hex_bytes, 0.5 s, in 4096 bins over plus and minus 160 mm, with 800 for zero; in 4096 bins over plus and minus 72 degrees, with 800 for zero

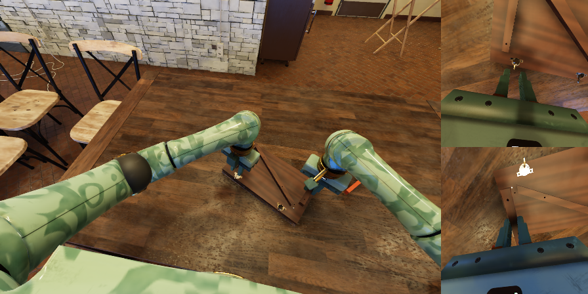R 288 542 248, 0 100 -1, -76 0 65, 13. L 57 548 322, -2 100 -1, 75 1 -66, 20. Base. Camera 1396, 0 79 61, 100 0 0

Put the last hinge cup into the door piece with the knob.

7F980F94C8018027F2FFF800800800800800800D1F800800800
